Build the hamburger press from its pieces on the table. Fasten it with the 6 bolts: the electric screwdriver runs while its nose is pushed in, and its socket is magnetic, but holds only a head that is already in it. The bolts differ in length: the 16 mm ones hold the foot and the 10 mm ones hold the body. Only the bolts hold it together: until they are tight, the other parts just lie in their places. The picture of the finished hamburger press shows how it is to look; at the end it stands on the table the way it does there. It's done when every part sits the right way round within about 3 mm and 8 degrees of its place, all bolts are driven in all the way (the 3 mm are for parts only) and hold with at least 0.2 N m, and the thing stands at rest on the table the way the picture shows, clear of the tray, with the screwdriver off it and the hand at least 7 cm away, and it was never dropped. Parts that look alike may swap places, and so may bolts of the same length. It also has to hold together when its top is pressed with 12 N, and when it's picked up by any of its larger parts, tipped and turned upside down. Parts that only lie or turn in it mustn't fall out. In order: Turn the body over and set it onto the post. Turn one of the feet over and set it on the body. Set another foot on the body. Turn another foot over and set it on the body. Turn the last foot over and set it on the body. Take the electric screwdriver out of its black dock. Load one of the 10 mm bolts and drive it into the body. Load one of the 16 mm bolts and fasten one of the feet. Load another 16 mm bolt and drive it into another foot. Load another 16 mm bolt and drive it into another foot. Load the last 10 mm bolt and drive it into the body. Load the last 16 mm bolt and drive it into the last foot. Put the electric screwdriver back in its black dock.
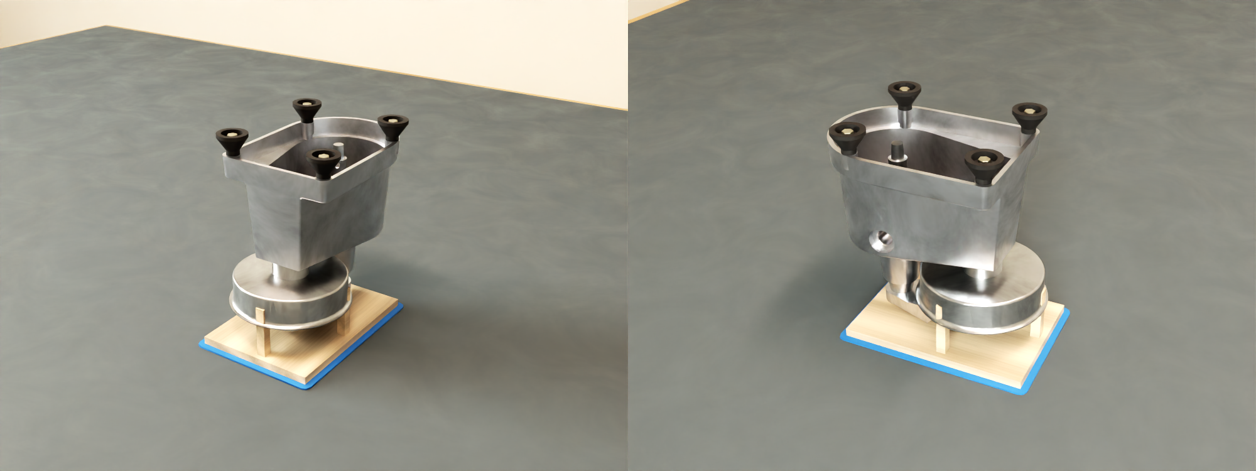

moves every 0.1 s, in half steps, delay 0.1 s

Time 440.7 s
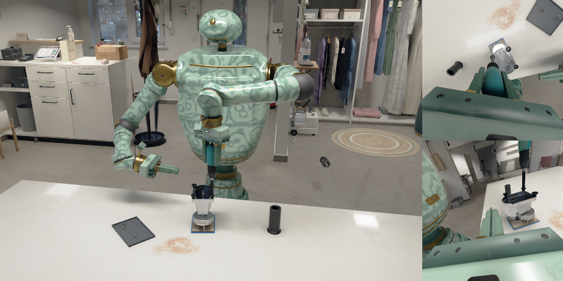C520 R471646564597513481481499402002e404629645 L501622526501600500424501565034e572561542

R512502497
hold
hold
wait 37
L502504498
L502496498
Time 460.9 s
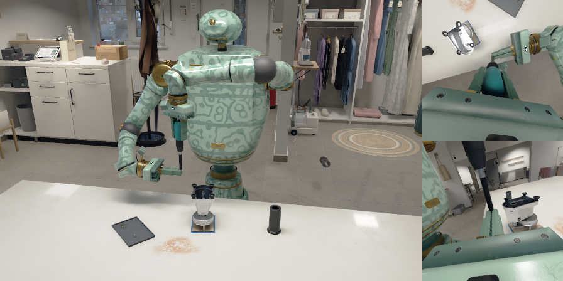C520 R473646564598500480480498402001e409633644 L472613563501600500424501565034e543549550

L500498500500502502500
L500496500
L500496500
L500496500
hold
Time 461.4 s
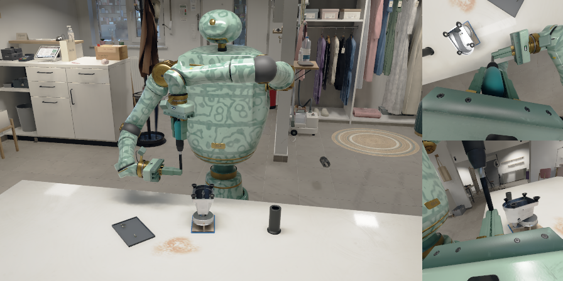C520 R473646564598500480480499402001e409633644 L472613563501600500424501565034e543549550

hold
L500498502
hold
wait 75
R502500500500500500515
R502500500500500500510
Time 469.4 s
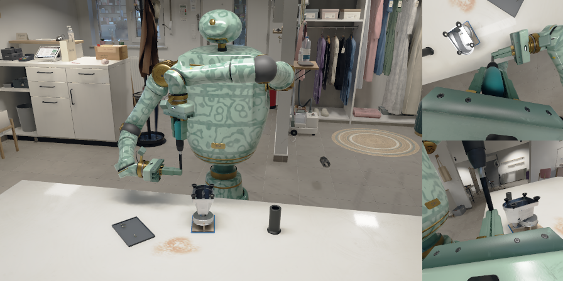C520 R473646564598500480480499402001e409633644 L472613563501600500424501565034e543549550

hold
R500498502
hold
R494500501
R490500503
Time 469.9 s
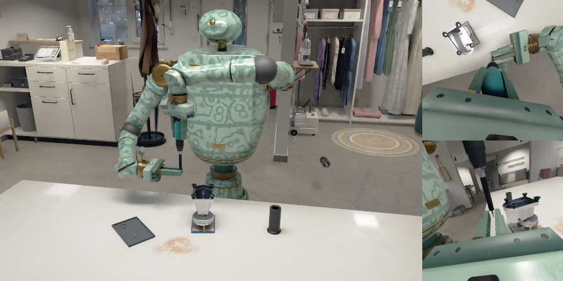C520 R473646564598499480480499402011e409633644 L472613563500600500424500565034e543549550

R482498502496500502500 L502496500
R474498502492500503500 L502494500
R468502499483498509500e494496499 L502492500
R466506497473498516500 L502490498
R475506490460498521500 L505490486
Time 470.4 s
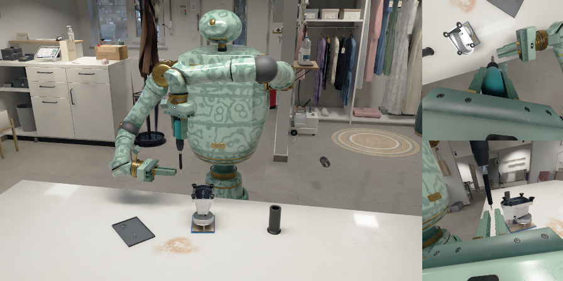C520 R467647564598502481481489402011e407632645 L473612563500600500424500565034e543548550

R483506487450496526500 L510488473
R487508483445492529500 L520492456
R490510481441490531500 L525494438
R490510479441488529500e516510479 L528496426
R492510479441486529500 L529496420
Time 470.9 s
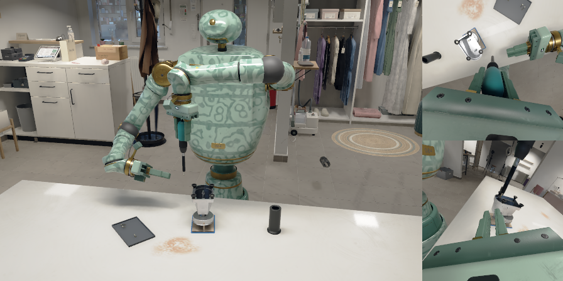C520 R462649560597518482496441420011e408632641 L477610551500600500424500565034e548549548

R492508479443484531500 L531498418e529522486
R490508481443482531500e512504479 L533500421
R490510481443480529500 L530504430
R491510483443478529500 L525506446
R491512485445476529500 L517512463
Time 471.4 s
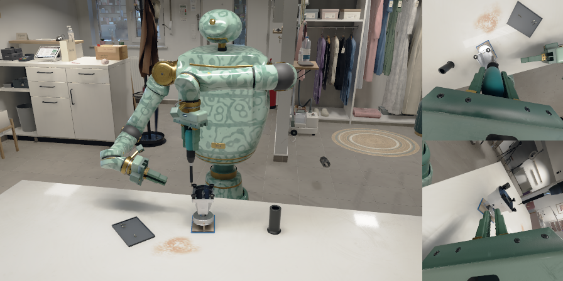C520 R459653554592535484527411463011e412634635 L485611531500600500424500565034e556553545

R489508483445474529500 L508512477
R488510481447470530500e512504473 L501510490
R488508481447468530500 L498504498
R490508481449468530500 L500500502
R490508481449466530500
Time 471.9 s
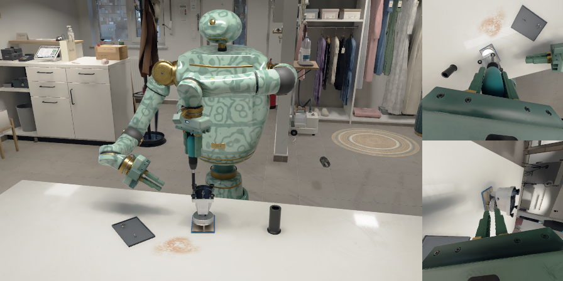C520 R456655548584552486554418519011e415635629 L486614526500600500424500565034e557557544

R490508481451462528500
R489508483453460528500e515500471
R487508483455460528500
R488510481455458528500
R488510481457456528500
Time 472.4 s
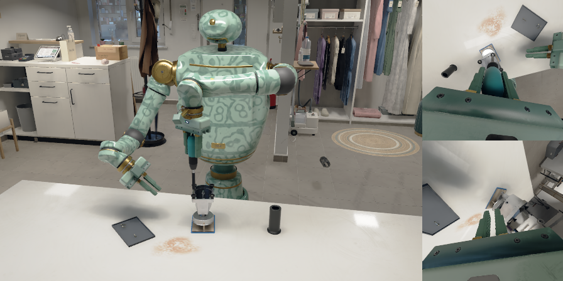C520 R453657543573567488554453569011e418634622 L486614526500600500424500565034e557557544

R488510481459454529500
R488508481460452527500e514496473
R488506481462450527500
R489506483464450527500
R489506483466448525500
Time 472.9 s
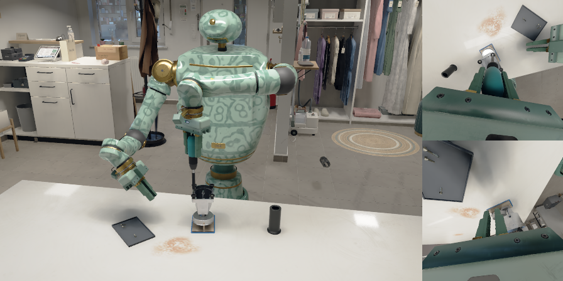C520 R449660537560580491522495597011e420633614 L486614526500600500424500565034e557556544

R487508483468446525500e514496475
R485508483470446526500
R486506481472444526500
R486506481474444526500
R487506483476442524500e514492477
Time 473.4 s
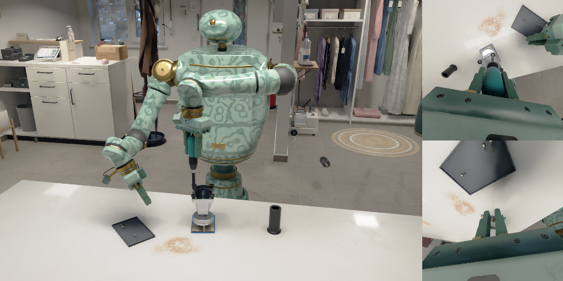C520 R446662531542590494464523590011e423630606 L486614526500600500424500565034e557557544

R487506483478440524500
R488506481478440522500
R488508481480438522500
R485506483484438523500
R485506483486438523500
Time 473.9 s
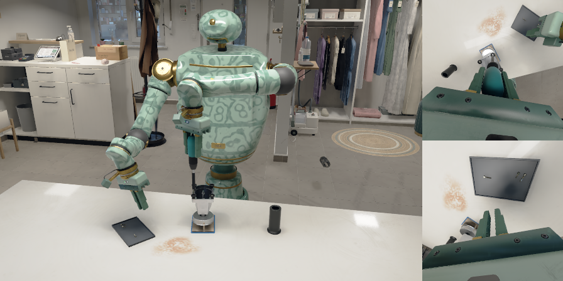C520 R443664527527596496421525556011e426628601 L486614526500600500424500565034e557557544

R485506483488436521500e510486477
R486504481490436521500
R486504481492436521500
R486506481494438520500
R486512481496444518500
